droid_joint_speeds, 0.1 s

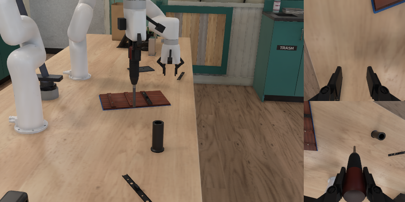R joints -1 -13 0 116 0 78 -25, 470 -341 319, 0 0 -100, 41 -91 0, 34. L joints -15 23 23 116 -12 43 105, 578 271 78, 1 0 -100, -100 0 -1, 50. Camera 629 -1479 593, -8 93 -37, 100 9 2

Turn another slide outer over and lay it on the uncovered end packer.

[0.00, 0.00, 0.00, 0.00, 0.00, 0.00, 0.00, 1.00, -0.24, 0.23, -0.11, -0.34, -0.02, 0.12, -0.64, 0.44]
